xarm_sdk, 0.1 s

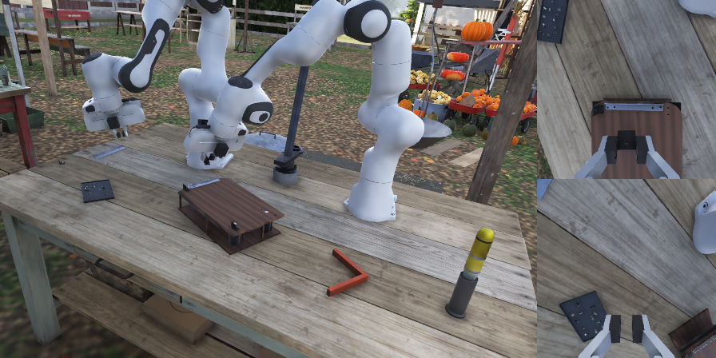R 341 -528 170, -23 9 -97, -60 77 21, 11. L 345 -135 181, -1 -39 -92, -91 39 -16, 19. Camera 1263 511 648, -82 -38 -43, -45 89 8
right.set_servo_cartesian([341.2, -528.4, 170.2, 167.6, -6.8, -140.4])
right.set_gripper_position(122)
left.set_servo_cartesian([345.3, -134.7, 180.8, -170.2, -21.0, -116.7])
left.set_gripper_position(198)

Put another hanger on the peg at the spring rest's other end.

right.set_servo_cartesian([327.0, -572.1, 158.1, 169.2, -9.4, -145.1])
left.set_servo_cartesian([324.7, -132.7, 175.2, -164.5, -11.4, -136.3])
left.set_gripper_position(0)
